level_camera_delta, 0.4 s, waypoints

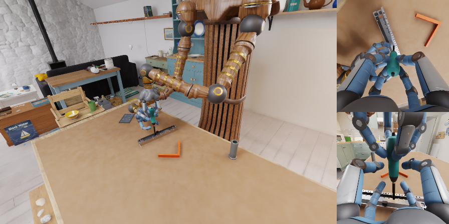R -152 601 957, 64 0 -77, -54 71 -45, 74, tips 0 -47 179, 47 0 179, 0 46 179, -47 0 179. L -144 528 947, 0 100 1, 82 1 -57, 29, tips 0 25 178, 23 0 178, -1 -24 178, -26 1 177. Base. Camera 737, -4 49 87, 100 7 0

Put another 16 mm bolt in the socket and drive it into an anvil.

R461500545500500500511t500494500i506500500m500506500r494500500 L500503500499500500485t499470481i462500474m501544467r544499465 B500500500
